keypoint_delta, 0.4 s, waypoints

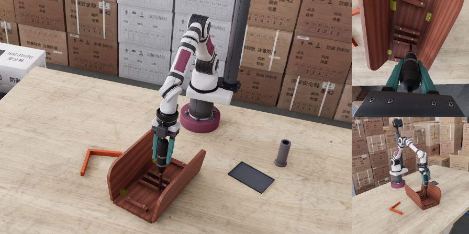R 24 1016 1159, -5 99 -12, 92 0 -38, 37. Camera 1195, 4 59 81, 100 -7 0

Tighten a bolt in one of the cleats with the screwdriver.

R500504500509499497491500504
